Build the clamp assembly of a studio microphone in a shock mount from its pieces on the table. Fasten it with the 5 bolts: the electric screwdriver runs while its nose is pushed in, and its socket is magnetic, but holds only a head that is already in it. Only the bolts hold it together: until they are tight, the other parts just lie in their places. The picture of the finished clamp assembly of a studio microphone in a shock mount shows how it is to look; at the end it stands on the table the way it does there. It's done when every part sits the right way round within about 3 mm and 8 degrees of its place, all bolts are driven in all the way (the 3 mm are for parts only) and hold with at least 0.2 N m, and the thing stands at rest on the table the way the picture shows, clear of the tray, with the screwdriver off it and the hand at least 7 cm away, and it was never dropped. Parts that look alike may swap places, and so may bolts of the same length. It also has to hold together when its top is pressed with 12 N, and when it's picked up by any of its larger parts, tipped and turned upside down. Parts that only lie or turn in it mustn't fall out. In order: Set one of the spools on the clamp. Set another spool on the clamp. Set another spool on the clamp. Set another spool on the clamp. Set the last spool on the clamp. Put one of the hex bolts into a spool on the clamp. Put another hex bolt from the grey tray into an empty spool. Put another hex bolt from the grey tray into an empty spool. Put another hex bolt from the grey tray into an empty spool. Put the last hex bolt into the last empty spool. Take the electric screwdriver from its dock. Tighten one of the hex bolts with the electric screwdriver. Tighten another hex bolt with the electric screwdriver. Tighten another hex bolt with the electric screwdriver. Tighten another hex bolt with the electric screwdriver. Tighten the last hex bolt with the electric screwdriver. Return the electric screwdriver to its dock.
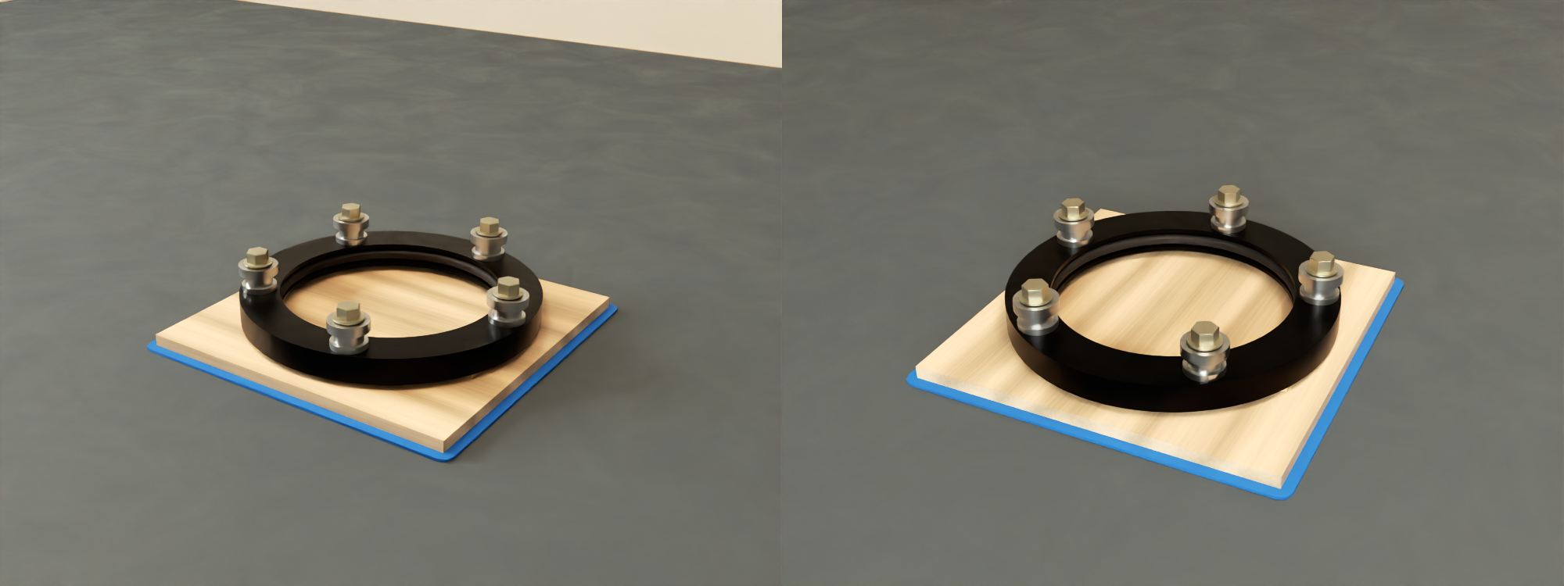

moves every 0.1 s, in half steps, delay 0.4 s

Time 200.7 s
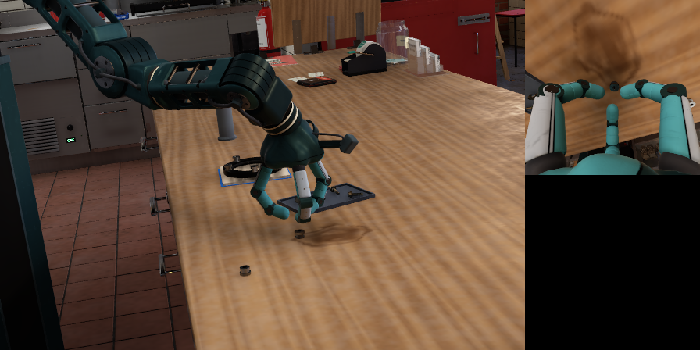C515 R502598551500600501425500434027t500478636i519511636m481511637e438535581

hold
hold
hold
hold
hold
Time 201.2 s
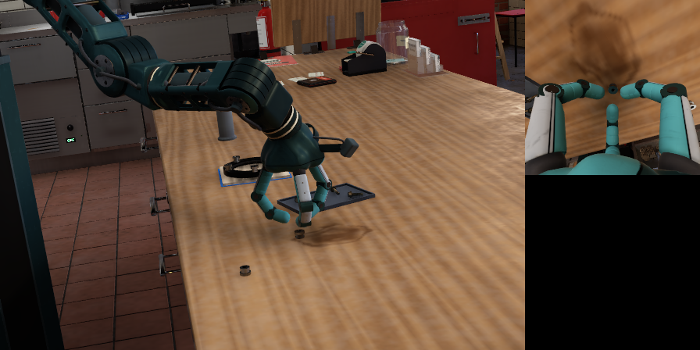C515 R502599550500600500425500434027t500478636i519511636m481511637e438534581

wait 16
R500506500
R500514498
R500522498
R500526500
R500524500
R500516500
